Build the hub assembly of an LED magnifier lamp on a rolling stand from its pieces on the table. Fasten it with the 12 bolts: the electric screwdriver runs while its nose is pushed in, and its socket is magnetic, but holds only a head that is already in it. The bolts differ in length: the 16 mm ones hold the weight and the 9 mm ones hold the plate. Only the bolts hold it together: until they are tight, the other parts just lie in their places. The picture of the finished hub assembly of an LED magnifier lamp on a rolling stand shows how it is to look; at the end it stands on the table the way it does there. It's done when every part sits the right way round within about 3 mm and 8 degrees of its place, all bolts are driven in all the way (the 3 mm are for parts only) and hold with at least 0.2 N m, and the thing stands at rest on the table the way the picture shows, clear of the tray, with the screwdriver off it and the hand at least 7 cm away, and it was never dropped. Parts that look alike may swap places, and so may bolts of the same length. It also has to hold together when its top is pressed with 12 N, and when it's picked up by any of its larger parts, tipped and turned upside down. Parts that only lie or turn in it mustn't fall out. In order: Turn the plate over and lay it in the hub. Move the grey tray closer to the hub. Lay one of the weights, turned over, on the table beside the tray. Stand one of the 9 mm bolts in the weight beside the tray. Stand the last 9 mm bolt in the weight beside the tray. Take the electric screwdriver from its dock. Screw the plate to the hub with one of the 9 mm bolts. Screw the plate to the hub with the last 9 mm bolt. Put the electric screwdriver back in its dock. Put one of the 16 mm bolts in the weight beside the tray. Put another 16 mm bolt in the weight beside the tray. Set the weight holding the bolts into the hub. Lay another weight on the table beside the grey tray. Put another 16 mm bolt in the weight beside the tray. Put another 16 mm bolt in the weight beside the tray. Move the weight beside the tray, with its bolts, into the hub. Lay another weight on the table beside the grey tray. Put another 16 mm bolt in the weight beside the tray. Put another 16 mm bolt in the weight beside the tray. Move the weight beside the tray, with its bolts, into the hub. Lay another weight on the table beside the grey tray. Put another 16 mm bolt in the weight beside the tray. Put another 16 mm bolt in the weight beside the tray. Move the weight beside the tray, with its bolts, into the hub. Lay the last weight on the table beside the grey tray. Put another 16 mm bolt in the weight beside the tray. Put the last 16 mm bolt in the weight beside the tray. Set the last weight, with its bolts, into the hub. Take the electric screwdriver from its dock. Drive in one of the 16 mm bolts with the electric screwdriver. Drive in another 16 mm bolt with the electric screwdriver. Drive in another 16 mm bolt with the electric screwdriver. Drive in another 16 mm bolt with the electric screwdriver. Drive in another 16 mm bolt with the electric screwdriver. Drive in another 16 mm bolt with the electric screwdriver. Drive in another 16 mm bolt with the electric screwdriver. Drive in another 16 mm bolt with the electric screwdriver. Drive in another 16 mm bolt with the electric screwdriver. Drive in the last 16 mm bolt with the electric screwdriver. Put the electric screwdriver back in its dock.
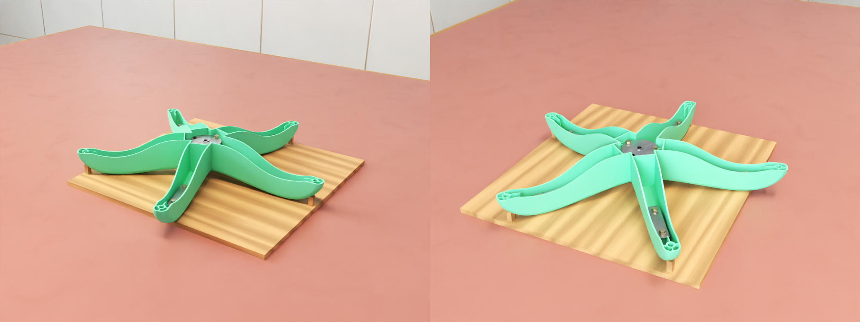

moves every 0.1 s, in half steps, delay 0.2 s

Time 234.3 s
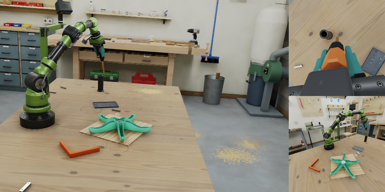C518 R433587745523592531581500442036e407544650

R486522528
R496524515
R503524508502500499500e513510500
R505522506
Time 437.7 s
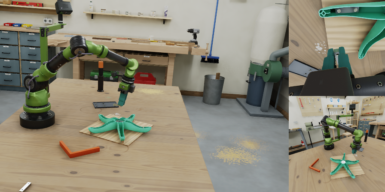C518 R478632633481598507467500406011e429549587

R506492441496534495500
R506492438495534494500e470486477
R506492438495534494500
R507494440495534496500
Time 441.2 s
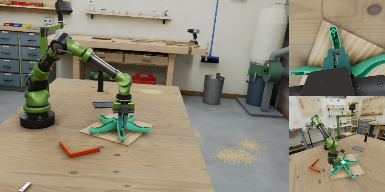C518 R484640571500600500402500481011e415545571

R499516498
R500512497
R500508497
R500504497
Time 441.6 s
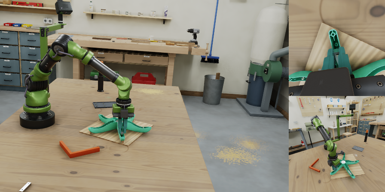C518 R484644570500600500402500481011e417547570

R502504499
hold
R500500500
hold
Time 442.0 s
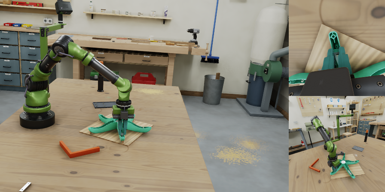C518 R484645570500600500402500481011e417548569

hold
hold
hold
R500500500500500500514
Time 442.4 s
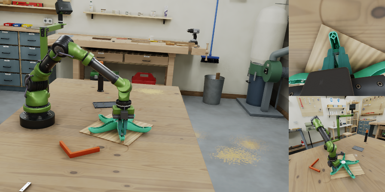C518 R484645570500600499402500481011e417548569

R500500500500500500504
hold
hold
hold
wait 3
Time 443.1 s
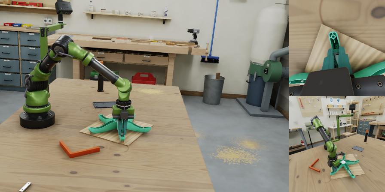C518 R484645570500600499402500481011e417548569

hold
hold
hold
hold
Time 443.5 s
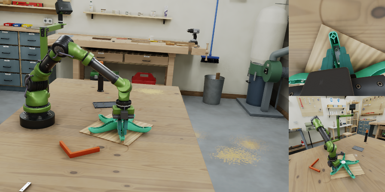C518 R484645570500600499402500481015e417548569

hold
hold
hold
hold
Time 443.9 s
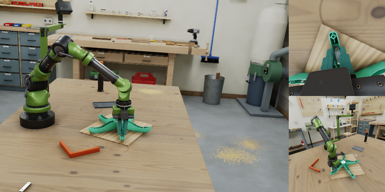C518 R484645570500600499402500481015e417548569

hold
hold
hold
hold
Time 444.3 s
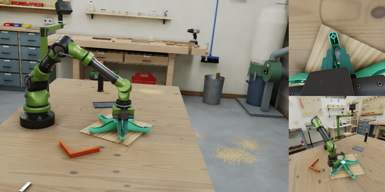C518 R484645570500600499402500481015e417548569

hold
hold
hold
hold
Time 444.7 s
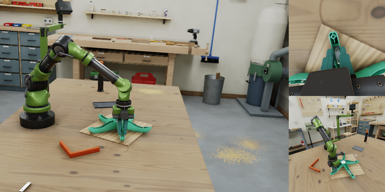C518 R484645570500600499402500481015e417548569

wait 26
R500498500
R500492500
R500484500e492496496
R500472500
R501462494500500500540
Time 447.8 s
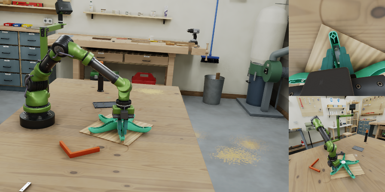C518 R484644570500600499402500481015e417547569

R506456485500498500540
R511454472498496501540
R514456452497492500540
R512464436496488498536
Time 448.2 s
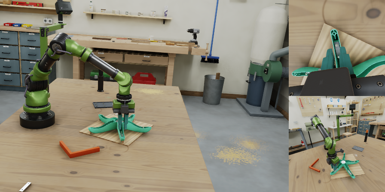C518 R485637568500600499402500481015e415545570

R502474426494484499500
R490482423493480498500
R474492419492476496500e471498474
R463498420490474497500e467490482
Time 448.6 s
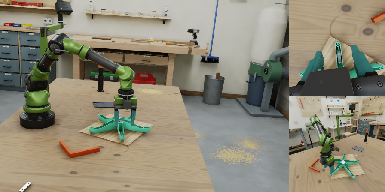C518 R487628555501600497404500472063e413545568

R455504424490474497500e471480502
R452504426491474494500e474476512
R449506428491474494500e474478512
R447508430492474496500e476482508
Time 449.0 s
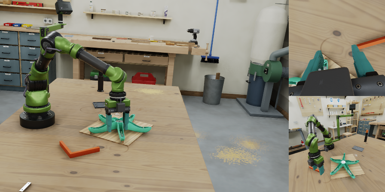C518 R479628538505599491411500454063e407543565

R448510431492472496500e479486506
R446510431492472493500e480490503
R443510430492474493500e478492497
R442512429492474493500e480498490
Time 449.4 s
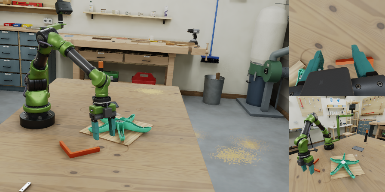C518 R468629522511598486423500437063e402539567

R443512430492474493500e482502486
R442512433495476494500
R442512436495476494500
R442514436494476492500
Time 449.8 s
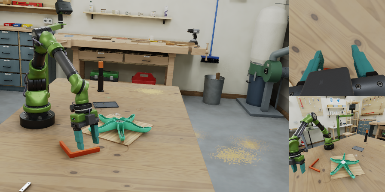C518 R455632506520597484437500423063e397538565

R440514437495476494500
R439512438495478494500
R437512440495478494500
R436514441497478492500
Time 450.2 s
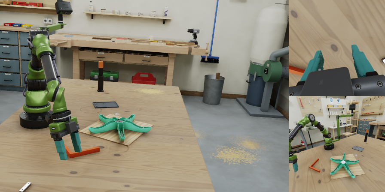C518 R441635492527595485451500413063e395541560

R432514443497478492500
R430514447495478494500e515542466
R430516450496480495500e517550462
R435518456498482494500e511554462
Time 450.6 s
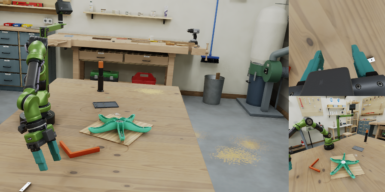C518 R427638479535593488466501406063e396548554

R446520468498486494500e508550467
R463520478498492497500e508540477
R480518490499496498500
R492512496e506514495
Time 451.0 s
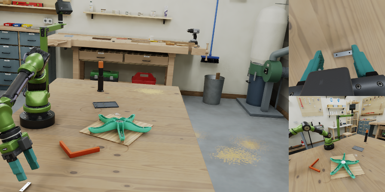C518 R412642469541591492480500402063e399561544

hold
R500502500
hold
hold
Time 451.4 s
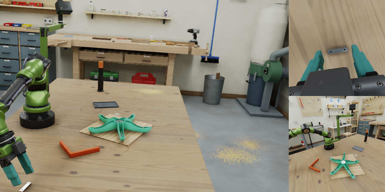C518 R410644468542591492481500402063e400563543

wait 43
R500502500500500503500
R503508500502500509500
R504518499503502518500e533524500
R508526497505502526500
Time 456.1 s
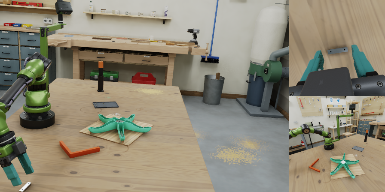C518 R410645468540591492481500402063e400563544

R509532498506502528500
R504528499504500519500
R503522500503500510500e517522500
R500514500
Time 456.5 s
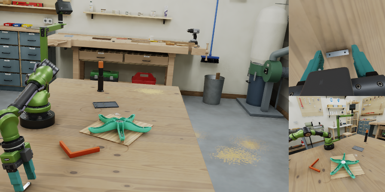C518 R412651468522598496480500402063e408571544

R500508500
hold
hold
hold
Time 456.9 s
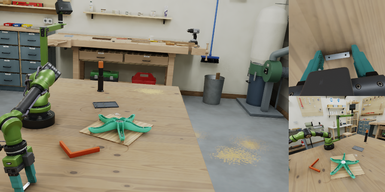C518 R412653468520598496480500402063e409572543

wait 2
R500500500500500500460
R500500500500500500460
R500500500500500500460
hold
R500500500500500500460
R500500500500500500490
R500500500500500500490
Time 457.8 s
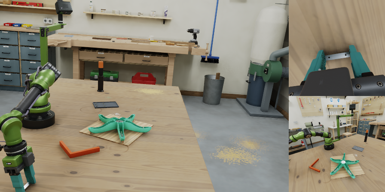C518 R412653468520598496480500402051e409572543

R500500500500500500490
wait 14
R500498500
R500492500
R502482503
R505470506
R512462513500496500500
